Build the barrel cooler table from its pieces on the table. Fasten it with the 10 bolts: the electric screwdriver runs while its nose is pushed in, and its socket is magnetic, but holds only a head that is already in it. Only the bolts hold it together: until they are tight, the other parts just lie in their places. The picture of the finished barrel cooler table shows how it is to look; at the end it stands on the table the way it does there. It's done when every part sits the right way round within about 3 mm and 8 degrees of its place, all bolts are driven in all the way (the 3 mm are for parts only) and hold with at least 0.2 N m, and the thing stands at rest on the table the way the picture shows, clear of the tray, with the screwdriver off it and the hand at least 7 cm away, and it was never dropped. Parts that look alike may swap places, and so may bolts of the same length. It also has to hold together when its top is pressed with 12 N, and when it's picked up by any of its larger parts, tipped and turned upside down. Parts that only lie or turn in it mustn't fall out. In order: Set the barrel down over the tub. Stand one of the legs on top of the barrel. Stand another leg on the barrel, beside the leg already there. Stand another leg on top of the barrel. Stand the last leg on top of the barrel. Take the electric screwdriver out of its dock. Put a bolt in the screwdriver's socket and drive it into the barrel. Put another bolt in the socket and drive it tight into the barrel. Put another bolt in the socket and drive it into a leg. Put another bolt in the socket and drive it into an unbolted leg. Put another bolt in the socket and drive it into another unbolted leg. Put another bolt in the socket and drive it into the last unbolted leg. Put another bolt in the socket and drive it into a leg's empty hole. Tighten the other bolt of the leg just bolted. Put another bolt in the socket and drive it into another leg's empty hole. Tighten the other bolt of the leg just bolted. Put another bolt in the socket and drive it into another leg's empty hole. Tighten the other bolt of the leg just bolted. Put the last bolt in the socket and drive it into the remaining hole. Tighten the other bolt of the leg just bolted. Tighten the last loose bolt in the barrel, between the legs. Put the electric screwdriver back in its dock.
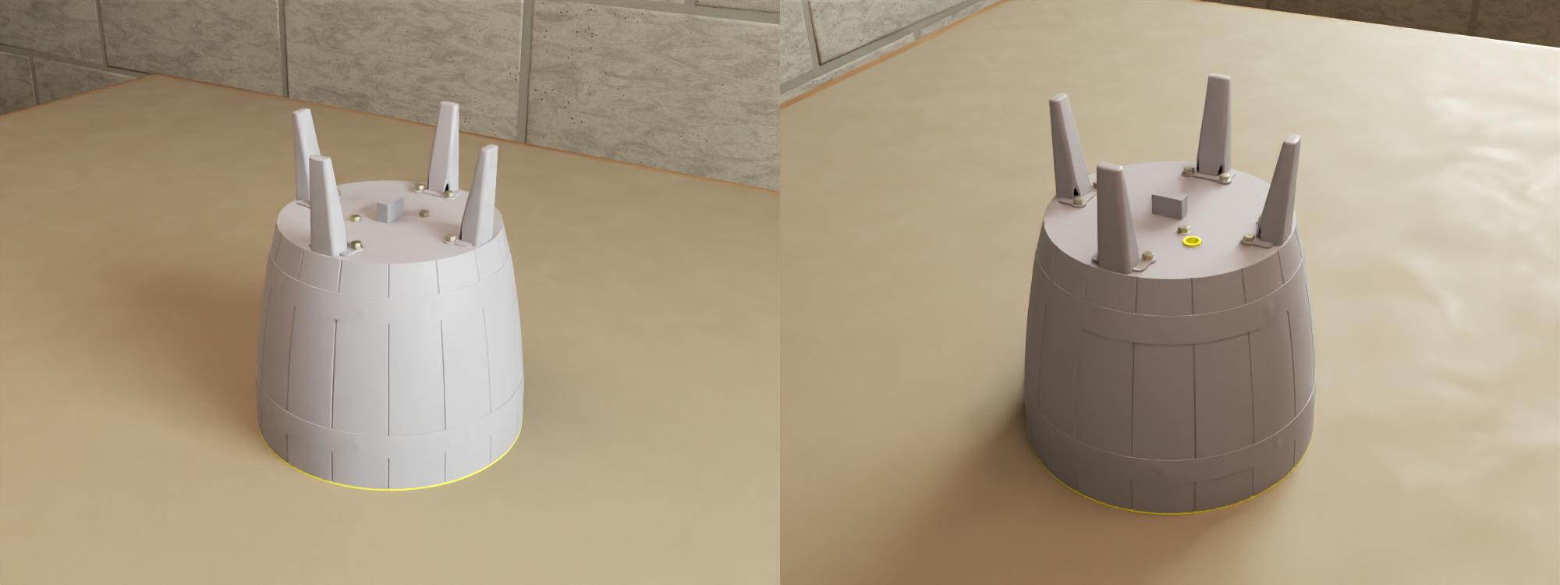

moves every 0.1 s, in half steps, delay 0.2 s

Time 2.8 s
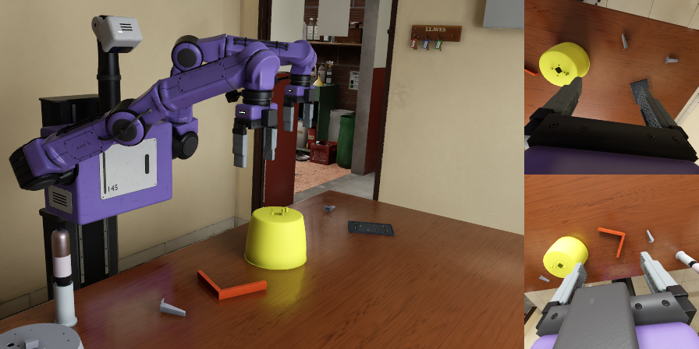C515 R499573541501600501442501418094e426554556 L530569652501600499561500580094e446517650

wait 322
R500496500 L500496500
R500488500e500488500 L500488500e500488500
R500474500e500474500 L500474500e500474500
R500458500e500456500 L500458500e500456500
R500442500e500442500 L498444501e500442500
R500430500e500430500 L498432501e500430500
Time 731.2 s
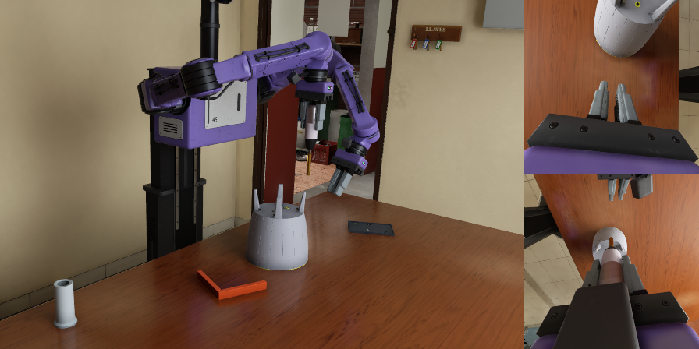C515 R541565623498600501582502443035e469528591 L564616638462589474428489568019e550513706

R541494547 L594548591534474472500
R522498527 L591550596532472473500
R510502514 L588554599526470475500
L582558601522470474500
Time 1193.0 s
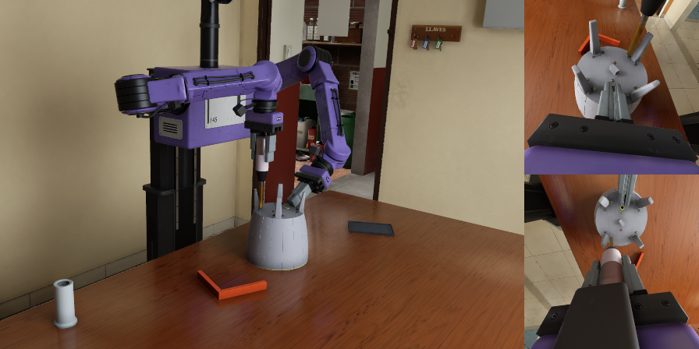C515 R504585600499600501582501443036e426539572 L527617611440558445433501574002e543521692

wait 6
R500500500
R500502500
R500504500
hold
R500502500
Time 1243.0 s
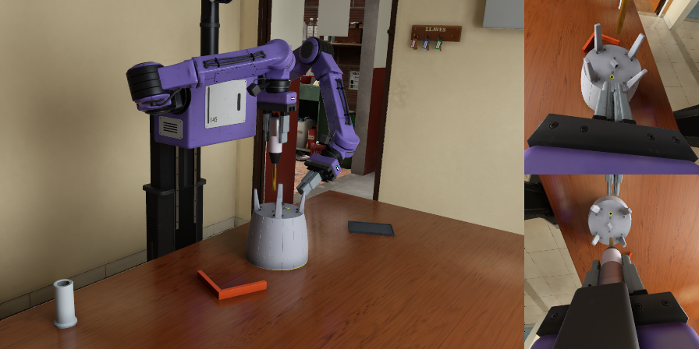C515 R510572596501600500586499449036e430533573 L536609619440558445433501574006e545513698

R405516405499482498500 L585462589
R404516407499482498500 L585462589502502499506
R404516409500480500500 L586462591
R406512411500480500500 L586462593501500502506
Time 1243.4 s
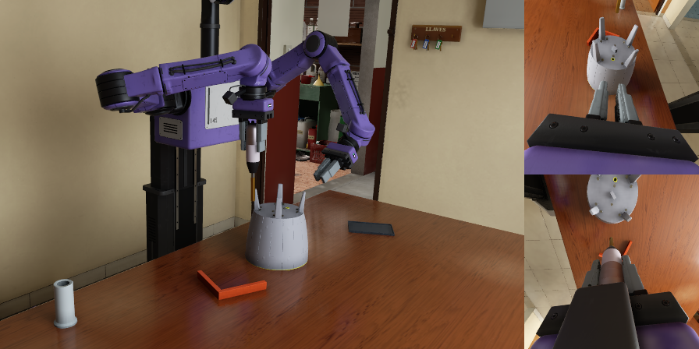C515 R495575581502600500590498457036e412537573 L550602633440558445433501574017e549508708

R406510411500480500500 L588462593e519490559
R406508409500480500500 L588462593500500500505
R404508409499480498500 L586462593
R402510408500480500500 L584462592502502499504
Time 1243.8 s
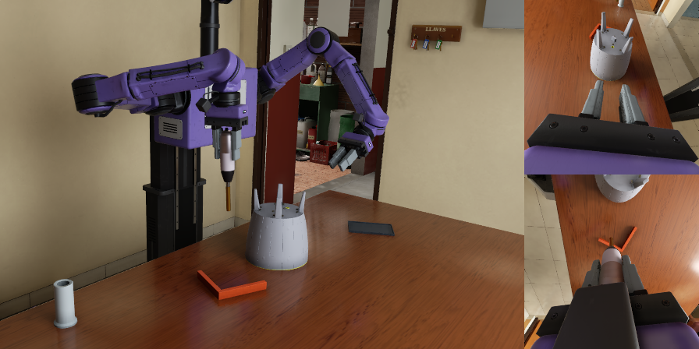C515 R480578566503600501594498467036e397541577 L564596647440558445433501574029e552506718

R403510412500480500500 L576466586
R403508414500480500500 L569470575
R404506416500480500500 L553478561
R401504412500480500500 L538484544e507506519
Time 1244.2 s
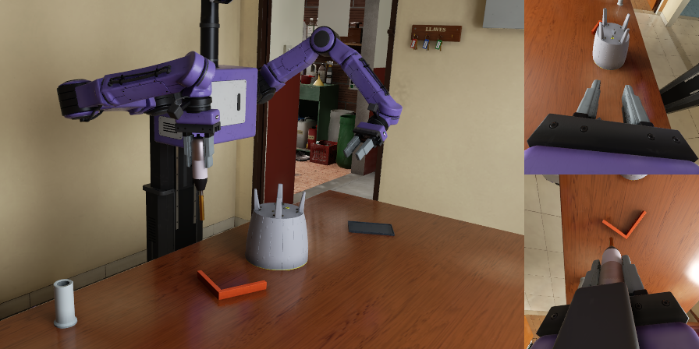C515 R465579552504600502598497478036e387545581 L577590661440559445433501574038e555505727

R397504413501480502500 L522490527
R392504412499480502500 L509496512500500500505
R391504415499480502500
R391504415499480502500 L501500502500500500497
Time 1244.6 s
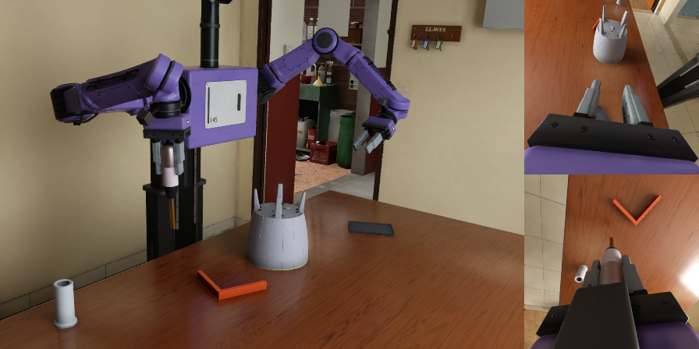C515 R449581539503600503599497489036e381548584 L585587669440559446433500574038e557506731

R391504417499480502500
R392502419497480503500
R392502421497480503500
R391502421495482503500
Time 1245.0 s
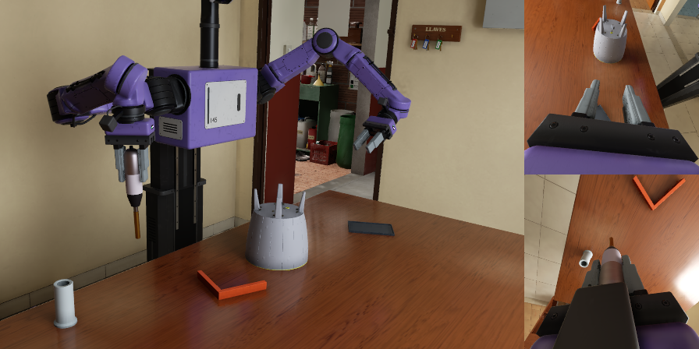C515 R432582525502600503600498500036e379549586 L585587670440559446433500574040e557506731

R392504425495482505500
R395510430495484505500
R411522443497486505500
R431536456497490503500
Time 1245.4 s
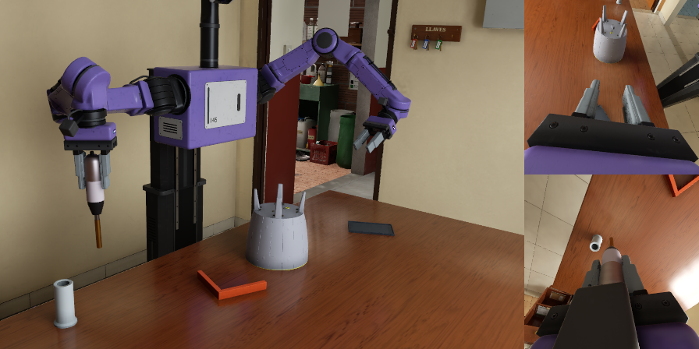C515 R413583511500600501599500512036e381548585 L585587670440559446433500574040e557506731

R458540474
R480534487
R493520496
R498508501
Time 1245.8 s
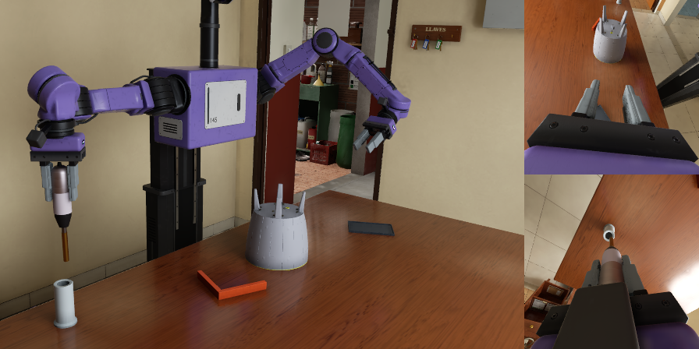C515 R402588504499600500599501517036e382548584 L585587670440559446433500574040e557506731

hold
hold
hold
hold
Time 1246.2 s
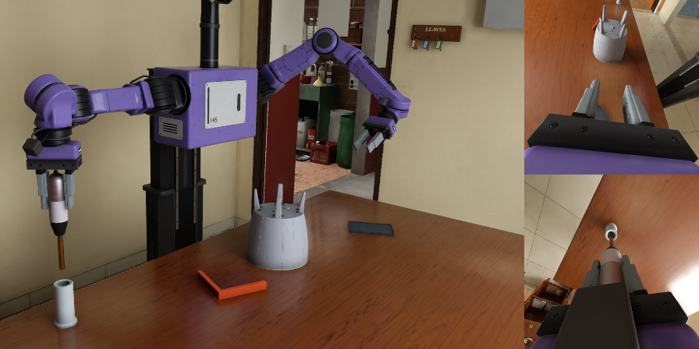C515 R401591504499600500599501517036e381549585 L585587670440559446433500574040e557506731

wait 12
R501508502
R501524502
R501542502
R502552501
R501566502
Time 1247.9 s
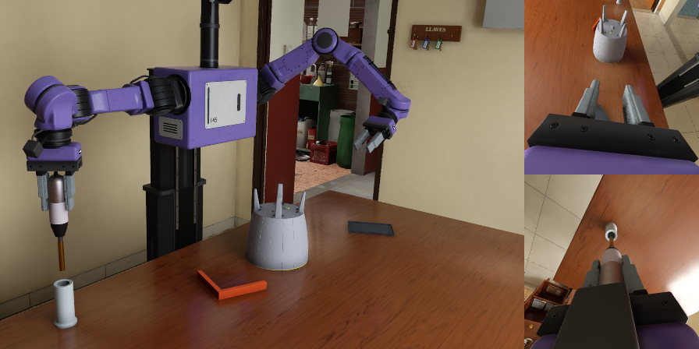C515 R401593504499600500599501517036e381549585 L585587670440559446433500574040e557506731

R501578502
R499588502
R498590501
R498582501
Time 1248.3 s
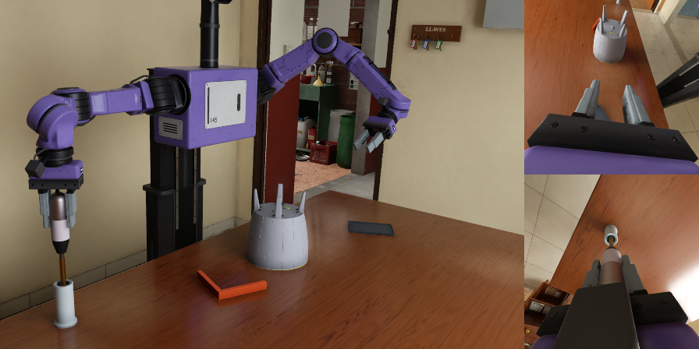C515 R402603504499600500599501517036e380550585 L585587670440559446433500574040e557506731

R501564502
R501542502
hold
hold
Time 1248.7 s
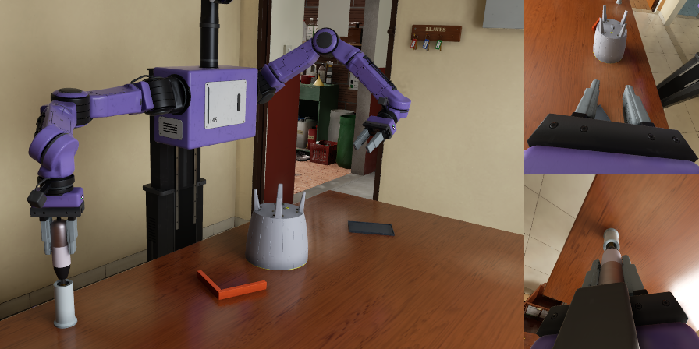C515 R401618504499600500599501517036e381551585 L585587670440559446433500574040e557506731

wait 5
R501498502
R501500502
R501502502
hold
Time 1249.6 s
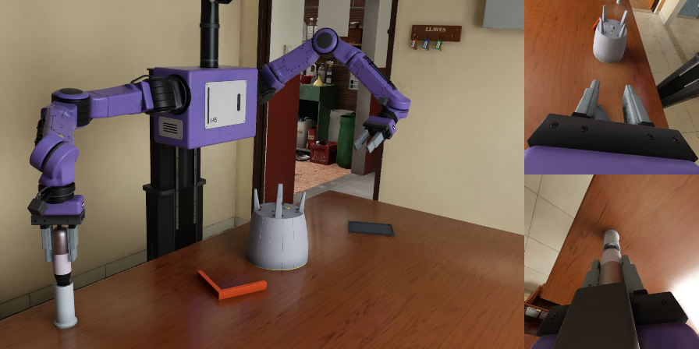C515 R401620504499600500599501517036e381551585 L585587670440559446433500574040e557506731

R501500502
R501500502
R501502502
R500502500
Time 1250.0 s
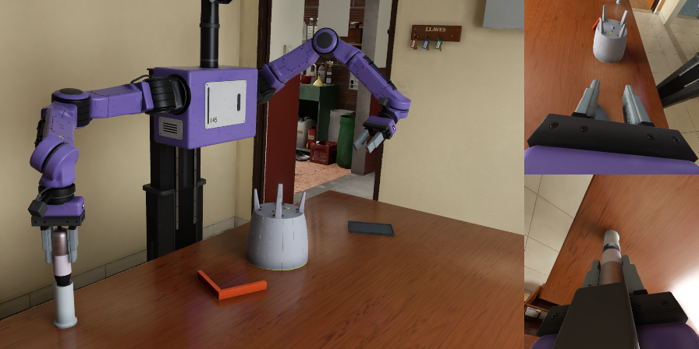C515 R401620504499600500599501517036e381551585 L585587670440559446433500574040e557506731

R500502500
hold
R499500502
R499502502
